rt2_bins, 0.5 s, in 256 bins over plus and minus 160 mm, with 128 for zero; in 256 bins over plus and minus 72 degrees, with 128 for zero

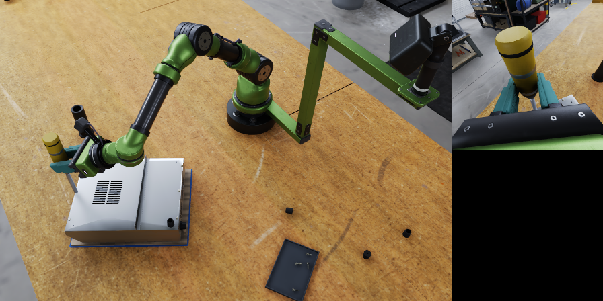R 616 27 208, 63 -67 -40, -73 -68 0, 36. Camera 634 804 997, -36 -55 -75, -83 56 -1

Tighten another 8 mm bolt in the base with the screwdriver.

0 128 129 124 128 128 128 255
